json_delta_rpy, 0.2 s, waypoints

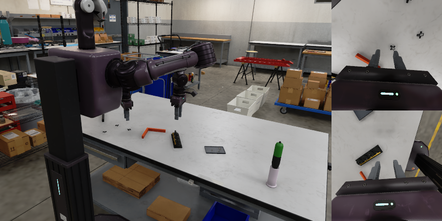R 429 -253 222, 0 1 -100, -98 -17 0, 36. L 460 158 105, 0 -1 -100, 56 83 -1, 36. Base. Camera -655 -864 719, 79 51 -35, 55 -84 2

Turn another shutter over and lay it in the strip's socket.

{"right": {"position": {"x": 0.1, "y": 0.0, "z": -0.3}}, "left": {"position": {"x": -16.2, "y": 22.4, "z": 8.4}, "rotation": {"roll": 0.5, "pitch": 0.1, "yaw": -18.0}}, "base": {"forward": 0.0, "left": -0.2, "turn_left": 0.0}}
